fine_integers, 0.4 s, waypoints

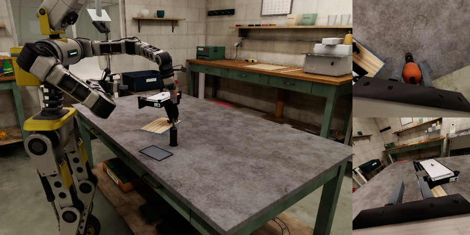R 280 225 1035, 56 81 -18, 82 -57 -1, 38. L 569 52 1006, 26 0 -97, 0 -100 0, 34. Base. Camera 567 -1196 1336, 1 95 -32, 100 -1 0
27983,22451,103545,-18078,-9445,-15020,3843,56916,5180,100569,31136,-55,4085,3418,0,0,0

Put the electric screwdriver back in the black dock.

27963,22459,103568,-18058,-9429,-15030,3843,56942,5271,96147,31138,-53,4079,2409,1,-2,-2
